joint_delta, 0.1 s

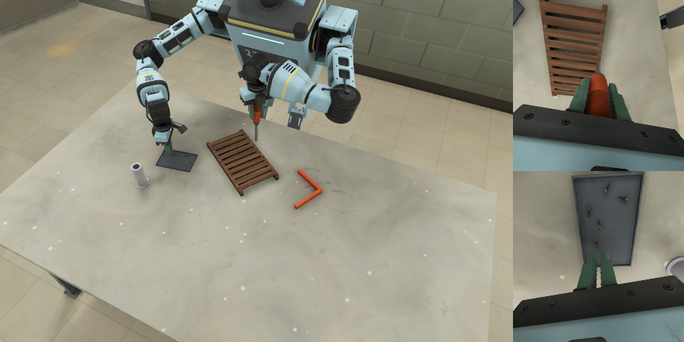R joints 87 41 -76 90 70 -86 116, 530 -243 45, 0 -1 -100, 93 37 0, 8. L joints 108 27 -80 125 -90 99 -34, 358 70 214, 0 0 -100, -76 65 0, 30. Torso joints 429. Base. Camera 1301 524 1118, -58 -28 -76, -43 90 0

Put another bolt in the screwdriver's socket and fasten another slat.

R488497497491491513497501 L501500501500501501500471
